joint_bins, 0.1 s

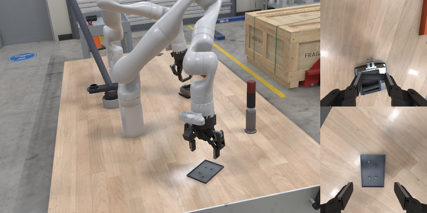R joints -20 49 68 112 -55 59 -28, 259 -694 82, 0 0 -100, -62 78 0, 85. L joints 94 55 75 109 -55 58 -103, 383 16 94, 15 6 -99, 95 25 16, 49. Camera -45 -1741 753, 14 90 -41, 98 -20 -9

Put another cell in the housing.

128 128 128 128 128 128 128 255 128 130 126 127 127 127 122 130
